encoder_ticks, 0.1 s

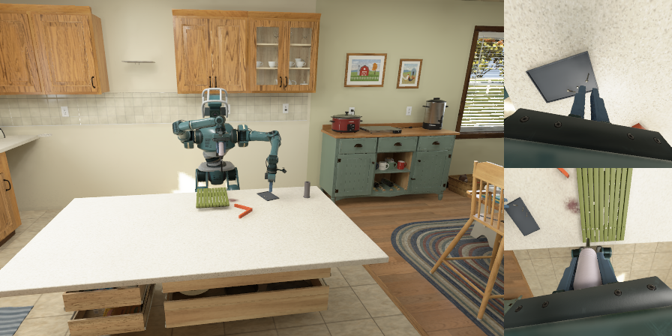R joints 112 9 -86 80 -69 101 -117, 439 18 1075, 0 0 -100, 17 -99 0, 33. L joints 99 39 -122 63 -68 70 -84, 573 333 830, -1 -5 -100, 98 -20 0, 11. Torso joints 325. Base. Camera 2499 -86 1568, -95 14 -29, 15 99 0
3325,2153,1072,2953,1260,3198,721,33,3179,2496,661,2762,1278,2850,1087,11,325,0,0,2048

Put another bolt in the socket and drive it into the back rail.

3326,2153,1073,2952,1260,3199,720,1,3159,2496,652,2732,1255,2837,1061,11,325,0,0,2048
